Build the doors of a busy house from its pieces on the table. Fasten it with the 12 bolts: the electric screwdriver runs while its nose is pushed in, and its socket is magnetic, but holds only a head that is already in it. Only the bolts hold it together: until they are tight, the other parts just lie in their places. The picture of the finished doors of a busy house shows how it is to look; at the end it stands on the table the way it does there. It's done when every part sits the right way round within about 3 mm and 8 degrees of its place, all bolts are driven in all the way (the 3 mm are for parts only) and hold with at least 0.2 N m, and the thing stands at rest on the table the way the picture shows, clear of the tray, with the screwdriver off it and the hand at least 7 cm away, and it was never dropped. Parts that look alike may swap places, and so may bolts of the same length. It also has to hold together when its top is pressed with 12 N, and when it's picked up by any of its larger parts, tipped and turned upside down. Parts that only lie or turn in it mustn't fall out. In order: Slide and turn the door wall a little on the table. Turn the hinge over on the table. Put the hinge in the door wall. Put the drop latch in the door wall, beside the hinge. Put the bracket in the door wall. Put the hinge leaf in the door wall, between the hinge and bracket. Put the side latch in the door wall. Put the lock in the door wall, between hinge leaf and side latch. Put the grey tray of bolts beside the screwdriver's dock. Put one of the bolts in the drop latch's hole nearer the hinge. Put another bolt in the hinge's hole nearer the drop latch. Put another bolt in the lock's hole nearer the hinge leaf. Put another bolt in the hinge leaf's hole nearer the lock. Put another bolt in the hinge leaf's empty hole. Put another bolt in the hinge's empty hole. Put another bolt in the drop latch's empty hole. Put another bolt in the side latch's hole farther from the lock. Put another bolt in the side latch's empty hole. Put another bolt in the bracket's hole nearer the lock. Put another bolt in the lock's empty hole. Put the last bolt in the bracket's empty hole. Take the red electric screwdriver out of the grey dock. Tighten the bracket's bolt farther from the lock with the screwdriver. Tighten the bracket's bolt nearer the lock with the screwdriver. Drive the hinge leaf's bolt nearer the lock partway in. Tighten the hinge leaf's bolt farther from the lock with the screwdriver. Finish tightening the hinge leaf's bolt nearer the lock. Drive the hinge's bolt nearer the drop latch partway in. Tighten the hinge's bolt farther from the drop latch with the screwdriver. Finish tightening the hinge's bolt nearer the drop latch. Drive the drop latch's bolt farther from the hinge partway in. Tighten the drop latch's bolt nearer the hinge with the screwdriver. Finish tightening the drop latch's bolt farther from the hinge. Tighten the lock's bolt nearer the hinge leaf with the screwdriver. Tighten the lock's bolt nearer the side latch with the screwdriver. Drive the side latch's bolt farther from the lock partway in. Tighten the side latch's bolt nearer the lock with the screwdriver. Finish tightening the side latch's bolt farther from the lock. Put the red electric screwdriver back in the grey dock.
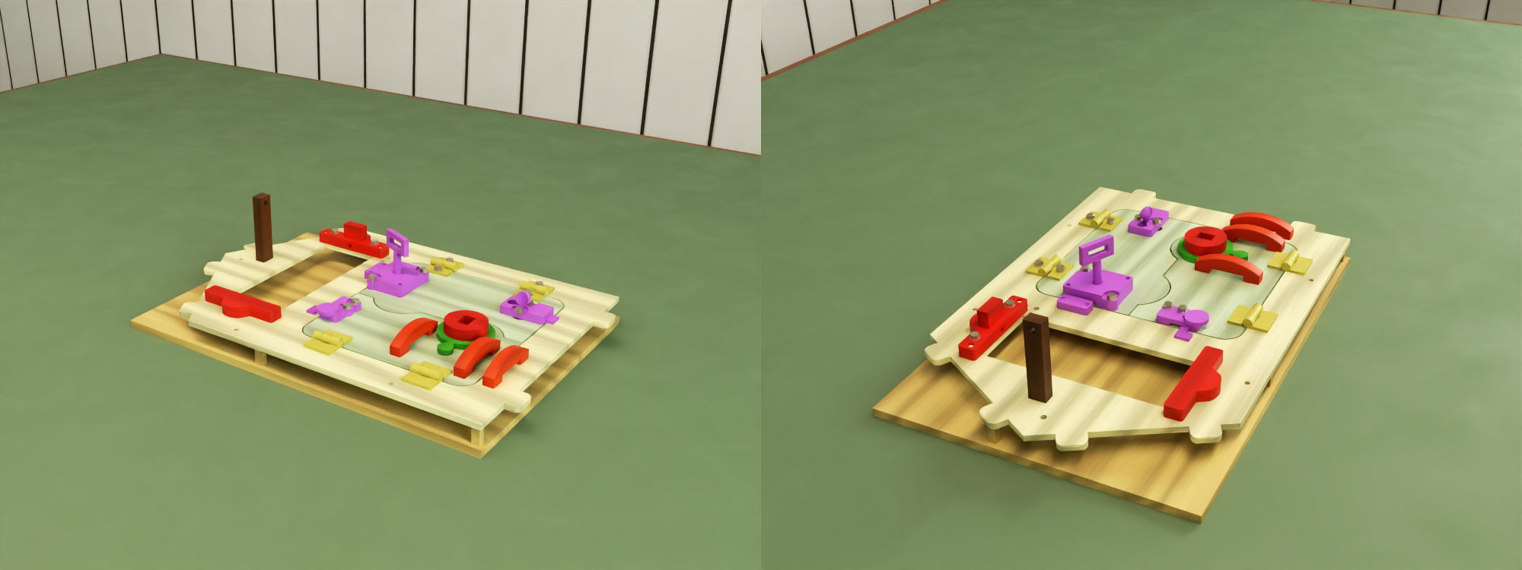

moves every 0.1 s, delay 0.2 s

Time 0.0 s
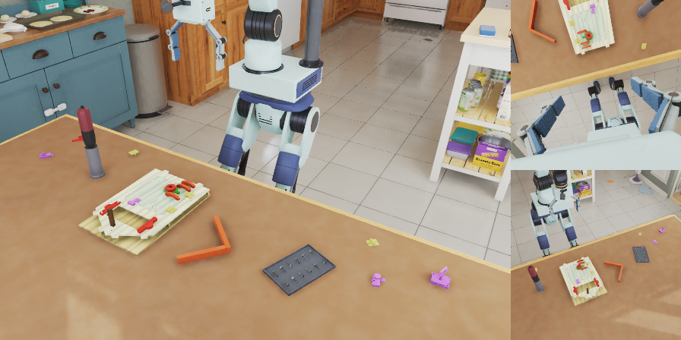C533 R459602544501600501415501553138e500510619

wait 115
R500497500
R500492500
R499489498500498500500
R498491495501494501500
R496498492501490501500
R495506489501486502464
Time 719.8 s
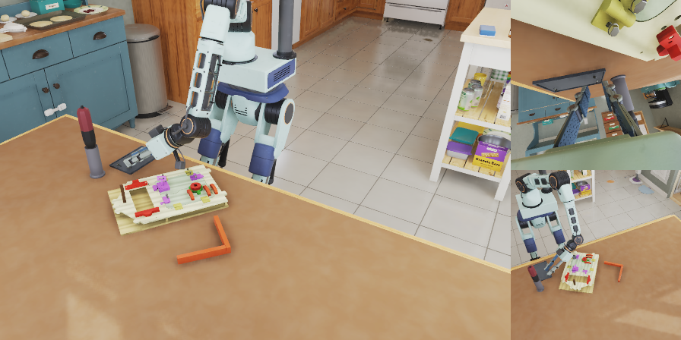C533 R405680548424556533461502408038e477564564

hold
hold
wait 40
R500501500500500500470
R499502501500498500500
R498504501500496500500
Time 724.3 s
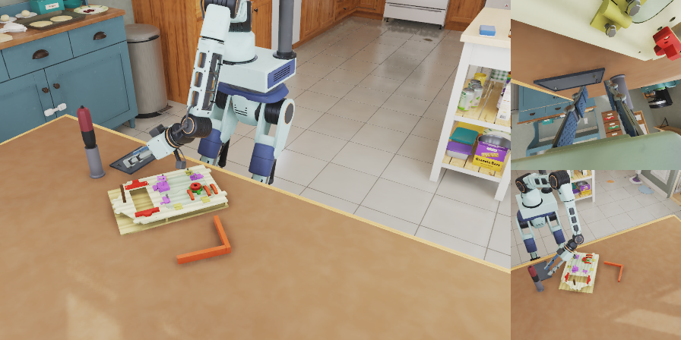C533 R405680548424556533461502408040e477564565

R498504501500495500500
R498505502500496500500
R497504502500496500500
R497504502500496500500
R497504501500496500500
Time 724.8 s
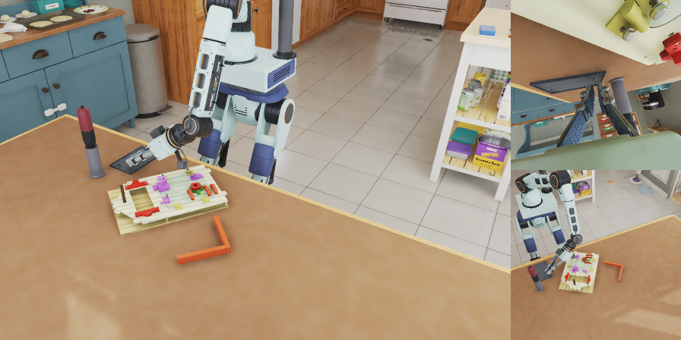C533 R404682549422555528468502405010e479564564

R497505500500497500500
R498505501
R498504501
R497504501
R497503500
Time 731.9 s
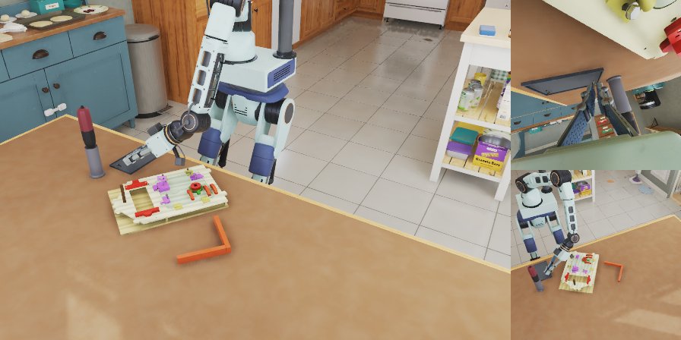C533 R402680549421557522470495405007e481563565

R505489492484509498500
R505491493484509498500
R505492493484509498500
R505493493485510498500
R505494493485510497500
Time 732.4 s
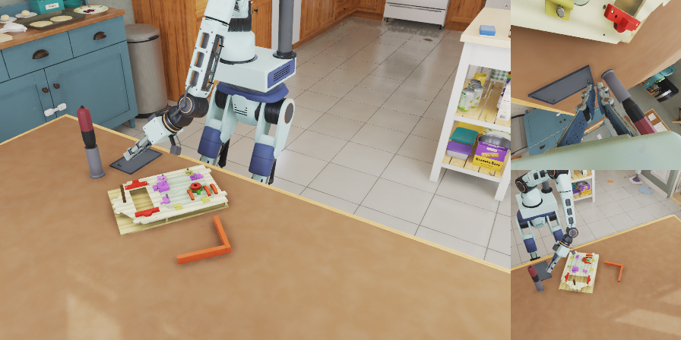C533 R404674545426565516454469417007e482553569

R504495493485510497500
R504494493485510497500
R505495493485510497500
R506496493485511497500
R505496493486511496500
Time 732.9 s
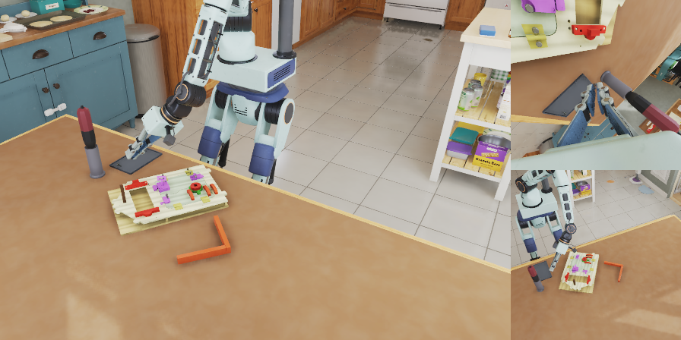C533 R407670541432573509438450439007e482547573

R505496492486511496500
R505496493486511496500
R505497493486511496500
R505497493486511496500
R504497494487512495500
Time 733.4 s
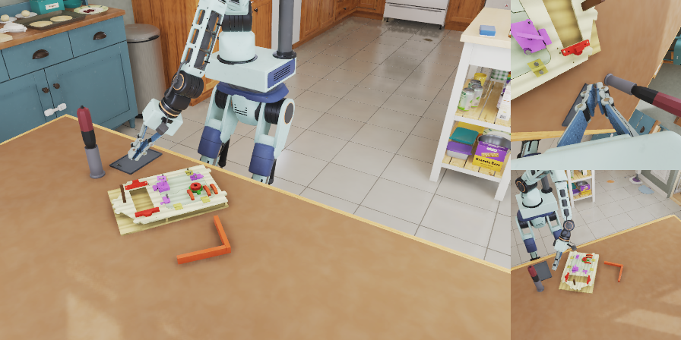C533 R410668536440580501423442472007e483541577

R504497493487512495500
R504498493487512495500
R505499493487512494500
R504498494487512494500
R504498494488512494500
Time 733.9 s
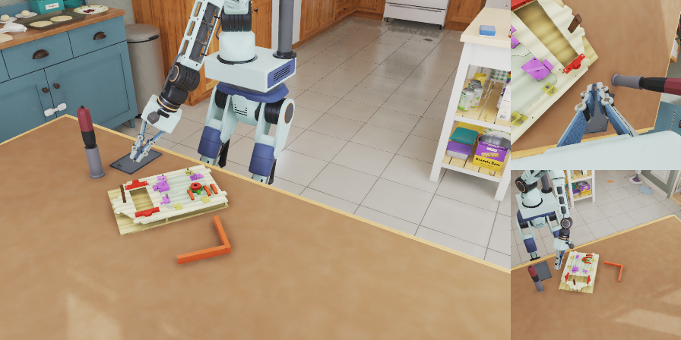C533 R413667533447585494415447505007e482538580

R505499493488512494500
R505500493488512494500
R505500493488513493500
R505500493489513493500
R504500493489513493500
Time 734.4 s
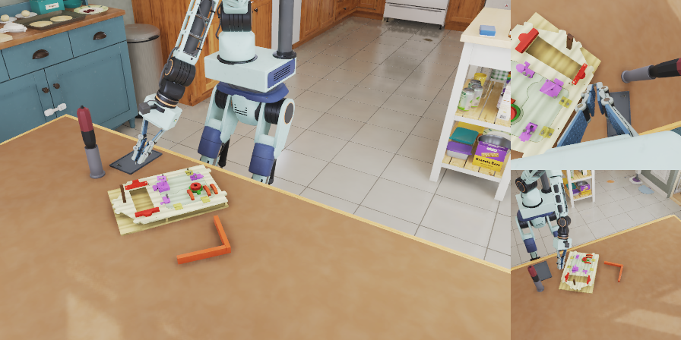C533 R415666529454588486415460533007e480536581

R505502493489513492500
R505503494489513492500
R504504493489513492500
R504504492490512492500
R503505494492511493500
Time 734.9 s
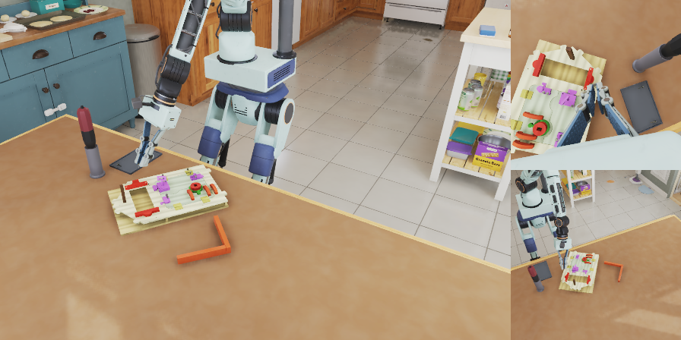C533 R418667525463590477424485563007e476535583

R503506495493509494500
R503508496494507495500
R502509497496505496500
R501509499498504497500
R500509499
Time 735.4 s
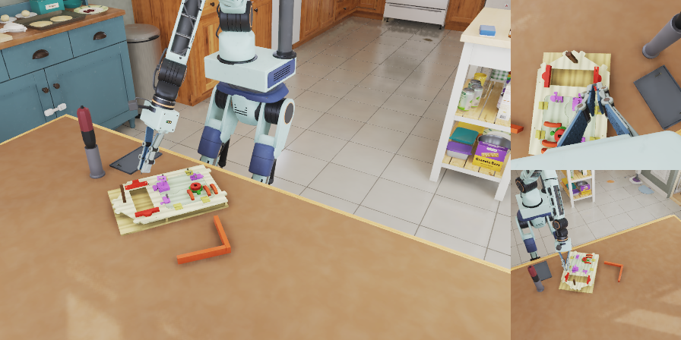C533 R419670523468591472434500575007e472536583

R500507500499500500500
hold
hold
hold
hold
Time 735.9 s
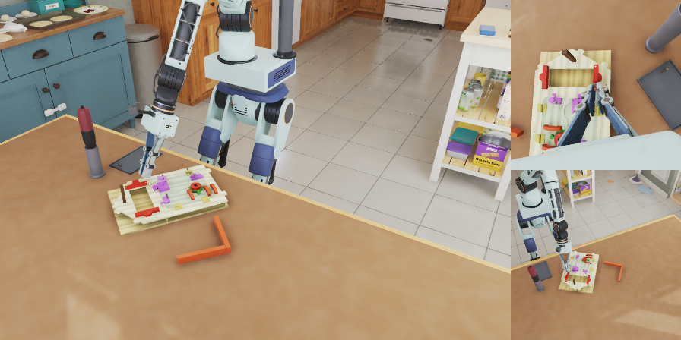C533 R419674522469591471436502577007e471538581

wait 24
R500502500
R500505499
R500506499
R501505500500500501500
R501504500
R501503500
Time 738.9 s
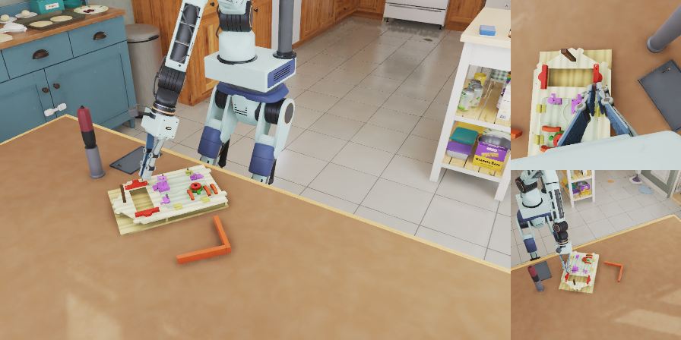C533 R419675522469591471436502577007e471539580

hold
R500501500
hold
hold
hold
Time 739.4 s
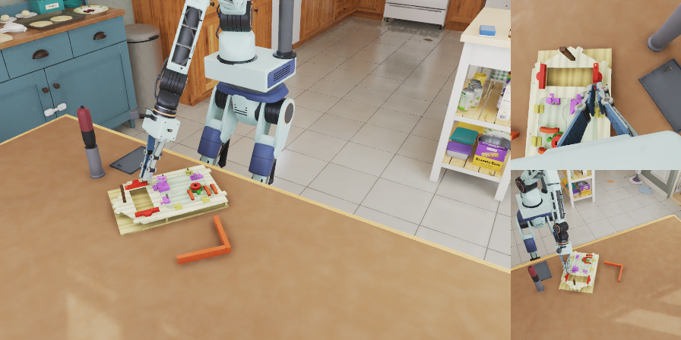C533 R419677522468590471436502577007e473540578

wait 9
R500501500
R500502500
R500502500
hold
R500501500
hold
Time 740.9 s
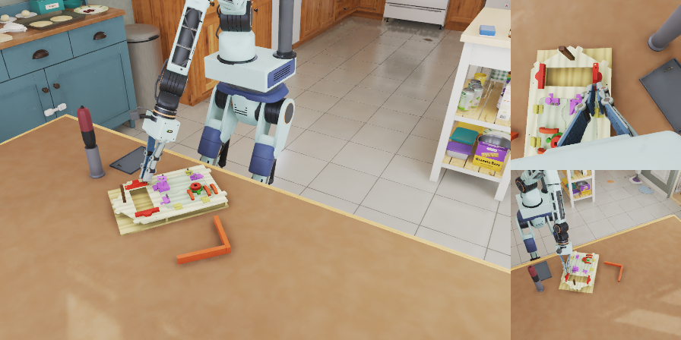C533 R419677522468590471436502577007e473541578

hold
hold
hold
hold
hold
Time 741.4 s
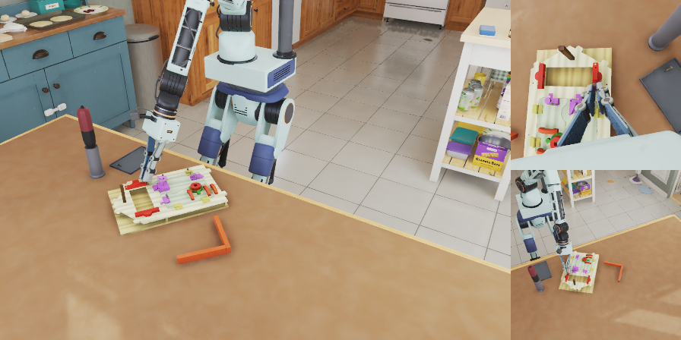C533 R419677522468590471436502577007e473541578

hold
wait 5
R500501500
R500502500
hold
hold
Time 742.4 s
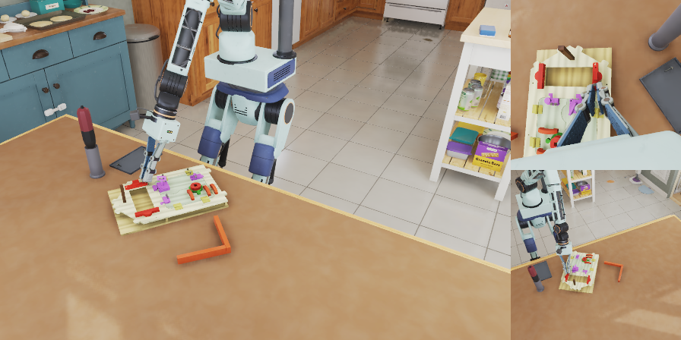C533 R419678522468590471436502577007e473541578

hold
hold
hold
hold
hold
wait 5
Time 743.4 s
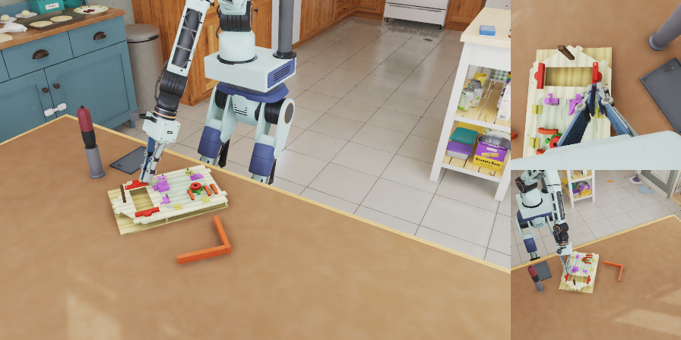C533 R419678522468590471436502577007e473541578

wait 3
R500500500500500500503
hold
R500499500
R500496500
R500493500
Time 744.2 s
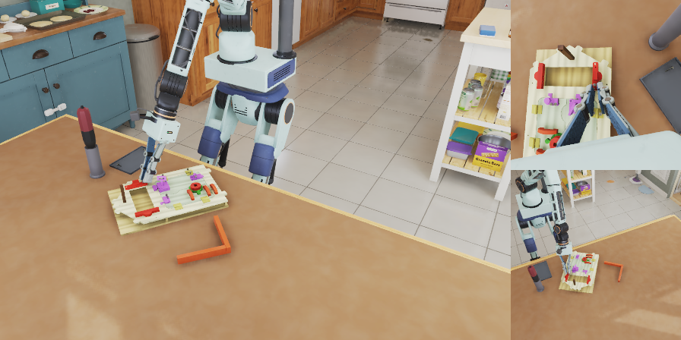C533 R419678522468590471436502577009e473541578

R500492501
R501491501500500500515
R501493500
R501495500
R501497500
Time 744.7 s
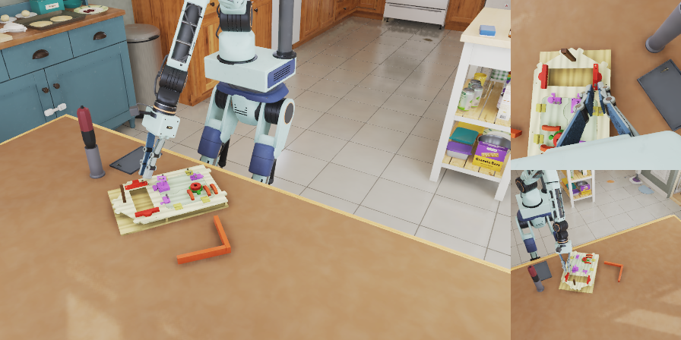C533 R419674523468590471436502577019e473539580

hold
hold
hold
hold
hold
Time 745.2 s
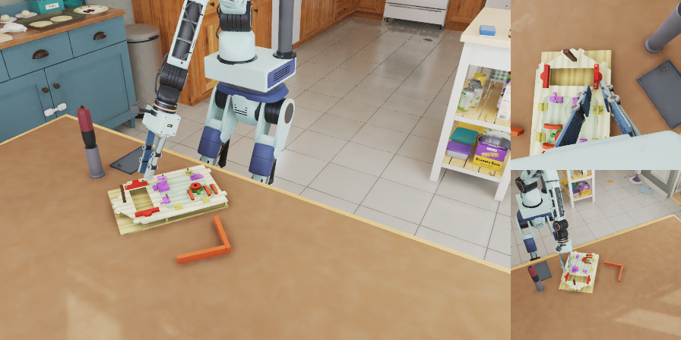C533 R420673523468590471436502577024e473538581

hold
hold
hold
hold
hold
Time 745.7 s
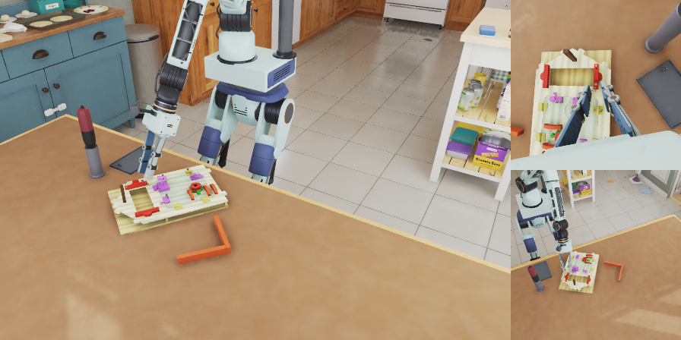C533 R420673523468590471436502577024e473538581

hold
hold
hold
hold
hold
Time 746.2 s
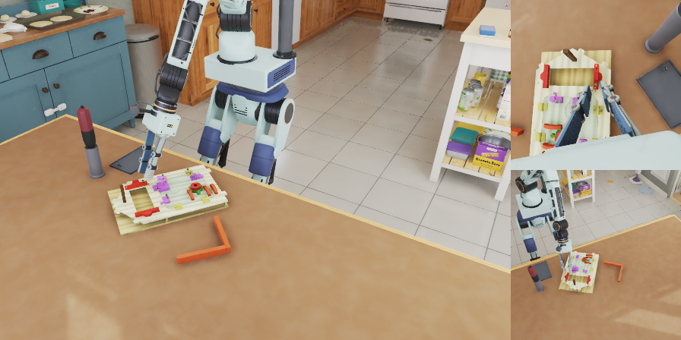C533 R420673523468590471436502577024e473538581

hold
hold
hold
hold
hold
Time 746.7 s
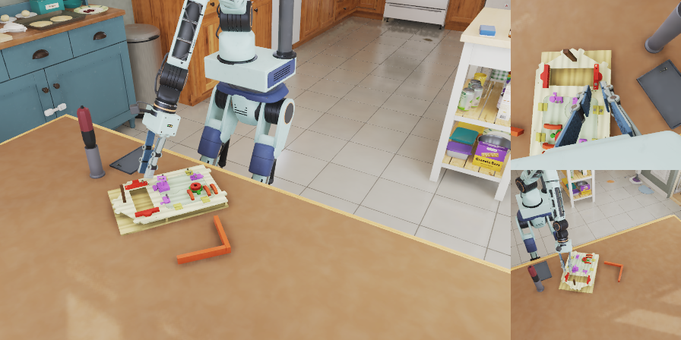C533 R420673523468590471436502577024e473538581

hold
hold
hold
hold
hold
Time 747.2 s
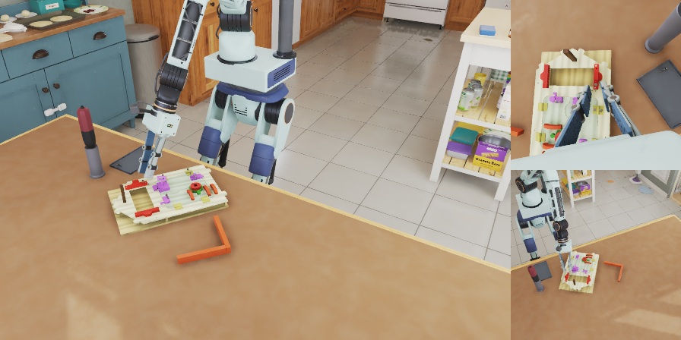C533 R420673523468590471436502577024e473538581

hold
hold
hold
hold
hold
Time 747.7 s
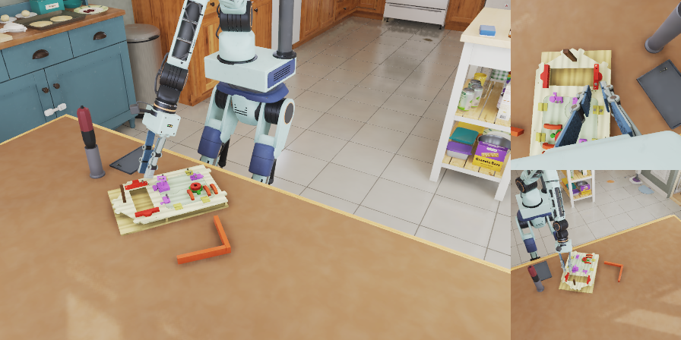C533 R420673523468590471436502577024e473538581

hold
hold
hold
hold
hold
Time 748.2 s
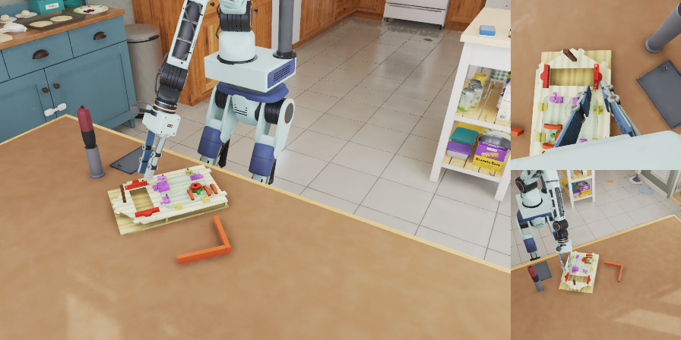C533 R420673523468590471436502577024e473538581

hold
hold
hold
hold
hold
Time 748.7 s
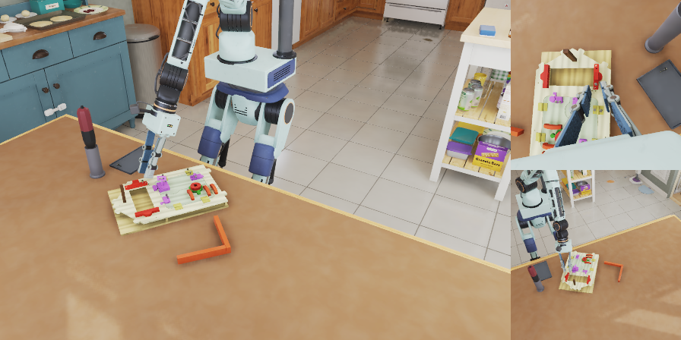C533 R420673523468590471436502577024e473538581

hold
hold
hold
hold
hold
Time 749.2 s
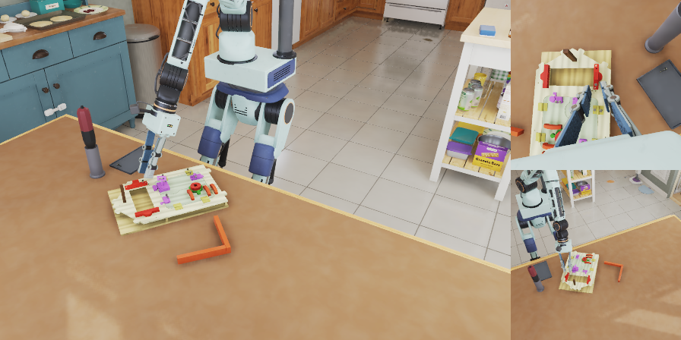C533 R420673523468590471436502577024e473538581

hold
hold
hold
R500498500
R500493500
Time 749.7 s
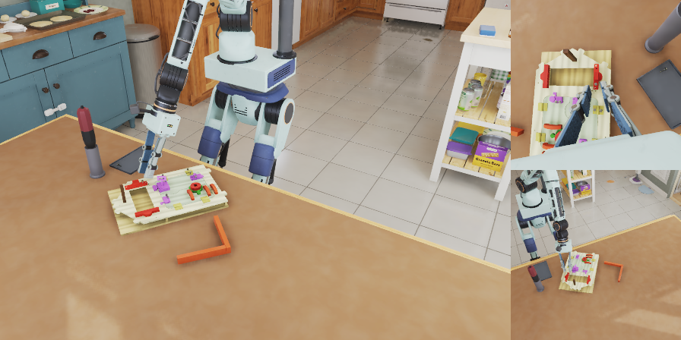C533 R420673523468590471436502577024e473538581

R500488502501501498516
R498486505502503495500
R495486508504506492500
R495487511506508489500
R495489513506509487500
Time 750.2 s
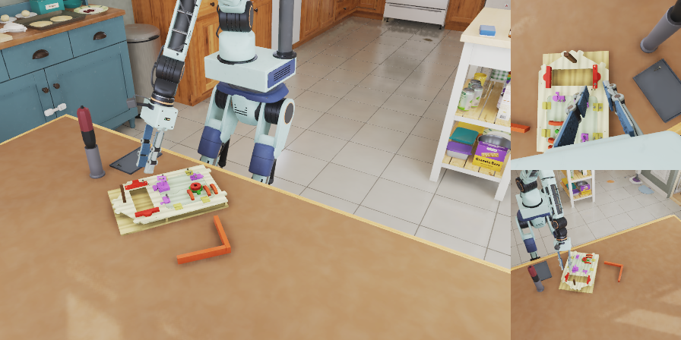C533 R419668524472592474438503579041e469534585

R493491514506509486500
R493493514506510486500
R493495515506510486500
R493496516505511486500
R492497517505511487500
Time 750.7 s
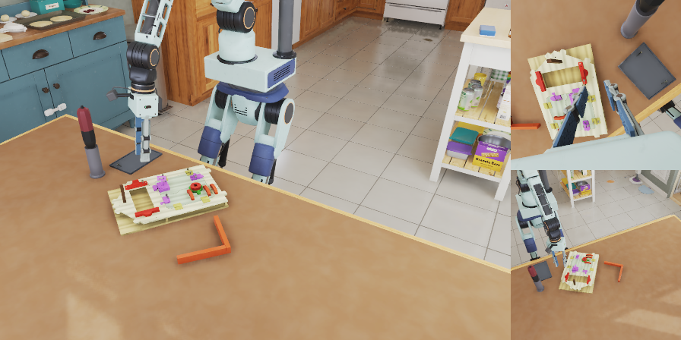C533 R415662532494599490457506590040e449532595

R493497517505511487500
R492498517505512487500
R491498518504512488500
R492499519503512488500
R493500520503513488500
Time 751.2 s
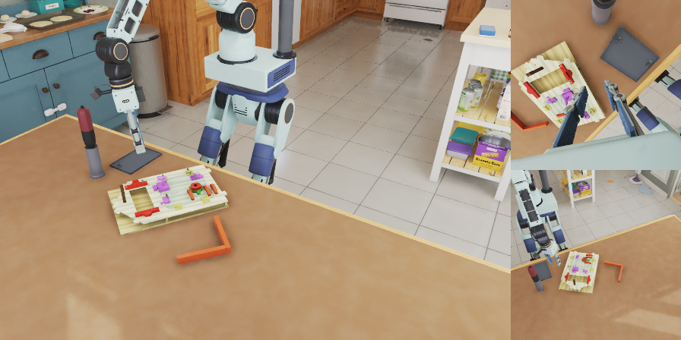C533 R411660540515599498477506597040e439535599

R493501520503513488500
R492502521502513488500
R492502522501513488500
R493502522500513488500
R493503522500513488500
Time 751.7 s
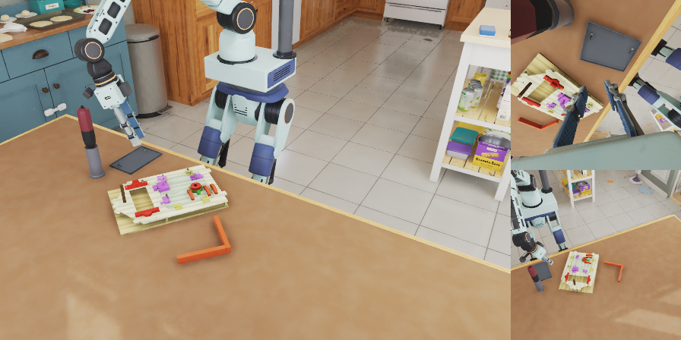C533 R406661553538592495505503600040e426541606

R493504522499513489500
R492505522498514489500
R493506522497513488500
R493507521496513488500
R493508521496513489500
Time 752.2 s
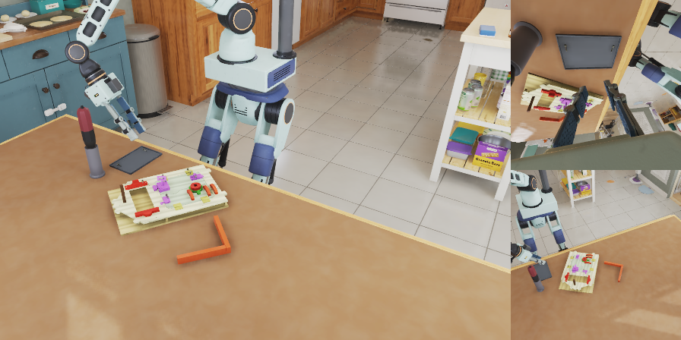C533 R402663564553583482529502596040e418544615

R494510521495512489500
R495511520495512488500
R495512519494511489500
R496513517494510490500
R496513513495508492500
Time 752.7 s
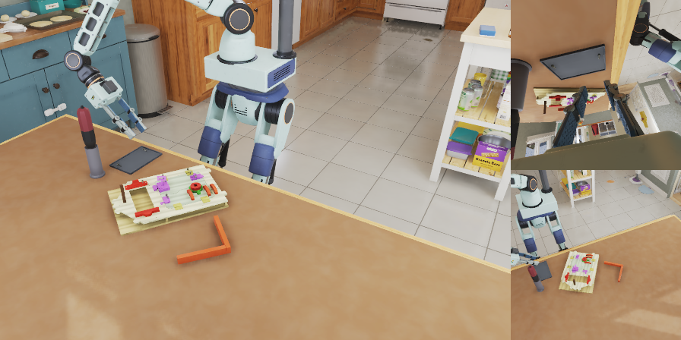C533 R399668575563567462551501586040e407553628

R497513509497505494500
R497513507498504496500
R499513505498503497500
R500511503
R500507501
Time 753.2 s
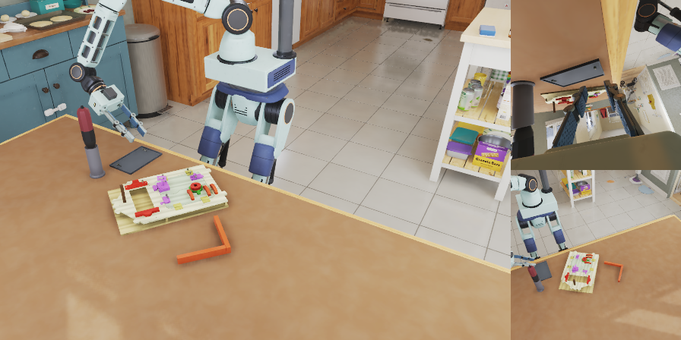C533 R397675581566556449561500579040e399564637

R500504500
hold
hold
R500499500
hold
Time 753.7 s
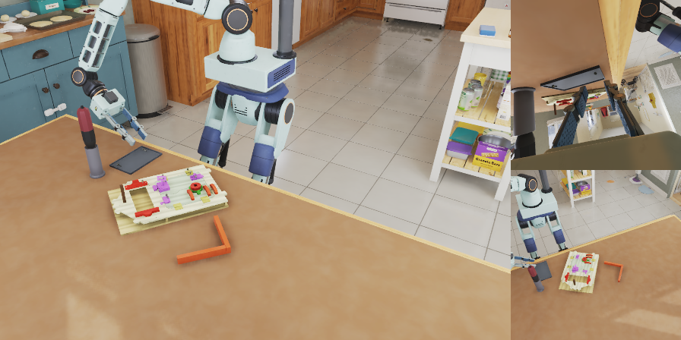C533 R397678582566555449561500579040e398568638

hold
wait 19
R501502500499500499472
R503505500498500497500
R504507500498500497500
R504508500497500497500
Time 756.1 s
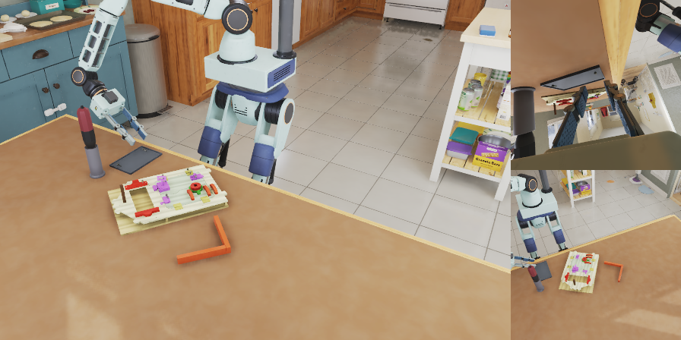C533 R397678582566554448561500579039e398568638

R504508500497500497500
R504509500497501496500
R503509499
R502508499499500499500
R501505499500498499500
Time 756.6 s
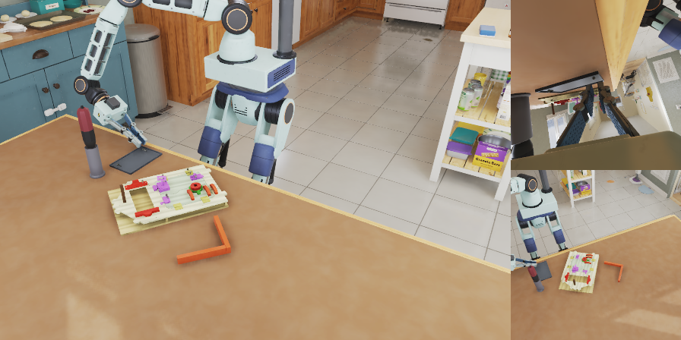C533 R399683582569547446562500579012e396576640

R501503499500497500500
R499501499500496501500
R499500499500495501500
R499500498501495500500
R499500498501495500500
